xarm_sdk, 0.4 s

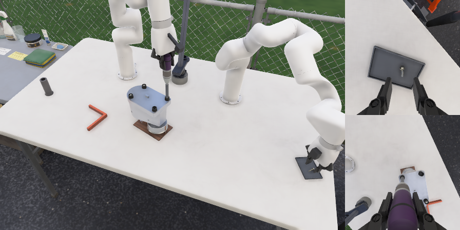R 395 71 397, 10 15 -98, 87 -50 1, 37. L 434 758 59, 0 -1 -100, 73 69 -1, 40. Camera 1255 409 1010, -66 -24 -71, -34 94 0
right.set_servo_cartesian([395.4, 71.0, 397.3, 179.5, -10.2, 60.2])
right.set_gripper_position(350)
left.set_servo_cartesian([434.3, 758.3, 58.5, -179.7, 0.1, 133.5])
left.set_gripper_position(382)

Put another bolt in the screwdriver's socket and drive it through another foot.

right.set_servo_cartesian([395.5, 71.0, 391.2, 179.7, -10.3, 60.2])
right.set_gripper_position(0)
